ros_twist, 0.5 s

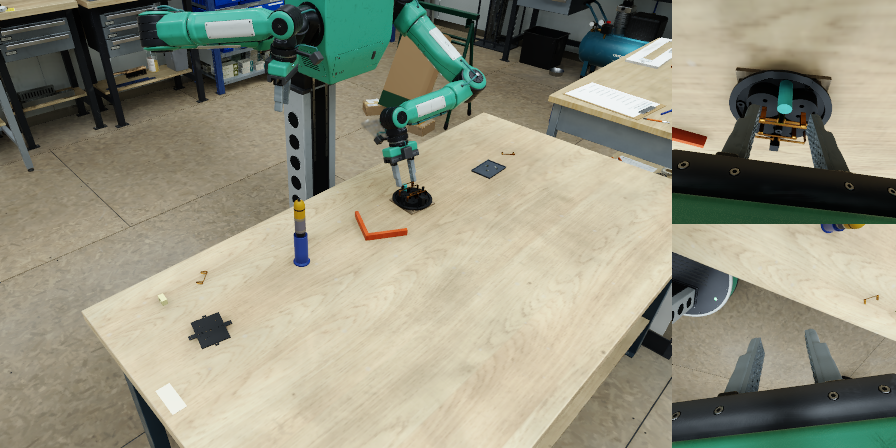R 329 -488 408, -8 -6 -99, 54 -84 1, 42. L 461 -93 63, 40 -7 -91, 20 98 2, 49. Base. Camera 1372 -1286 960, -58 56 -59, 69 72 0

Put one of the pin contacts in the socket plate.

right_twist: {linear: {x: 0.000, y: 0.000, z: 0.000}, angular: {x: 0.00, y: 0.00, z: 0.00}}
right_gripper: {position: 0.042}
left_twist: {linear: {x: 0.000, y: -0.001, z: -0.015}, angular: {x: 0.00, y: 0.00, z: 0.00}}
left_gripper: {position: 0.039}
cmd_vel: {linear: {x: 0.000, y: 0.000}, angular: {z: 0.000}}
